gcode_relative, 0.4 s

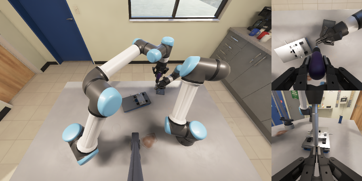R 503 -228 875, -49 84 -23, 87 50 -1, 3. L 490 -209 1069, 0 0 -100, -2 -100 0, 34. Camera -86 -1 1616, 60 -1 -80, -1 -100 0

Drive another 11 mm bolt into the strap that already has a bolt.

T1 G91 G1 X-1.4 Y-2.1 Z0.9 A0.0 B0.0 C0.0 S0.0
T2 G91 G1 X1.0 Y-0.2 Z-0.1 A0.0 B0.0 C-4.5 S24.6
